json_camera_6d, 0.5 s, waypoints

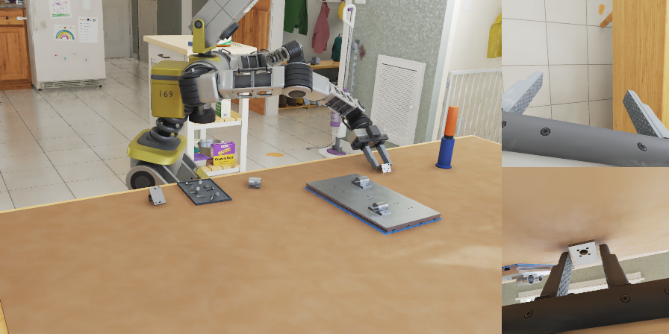R 392 -9 1582, 32 82 -47, 90 -11 42, 38. L 233 -244 1982, 41 87 27, 29 15 -95, 110. Base. Camera 1285, 4 -94 -34
{"right": {"position": [0.392, -0.009, 1.582], "rotation": [-0.297, 0.559, 0.774, 0.899, -0.108, 0.424], "gripper": 0.038}, "left": {"position": [0.233, -0.244, 1.982], "rotation": [0.868, -0.460, 0.188, 0.287, 0.154, -0.946], "gripper": 0.110}, "base": [0.000, 0.000, 0.000]}

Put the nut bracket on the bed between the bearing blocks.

{"right": {"position": [0.392, -0.018, 1.580], "rotation": [-0.298, 0.559, 0.774, 0.899, -0.108, 0.424], "gripper": 0.000}, "left": {"position": [0.233, -0.244, 1.982], "rotation": [0.868, -0.460, 0.188, 0.287, 0.154, -0.946], "gripper": 0.110}, "base": [0.000, 0.000, 0.000]}
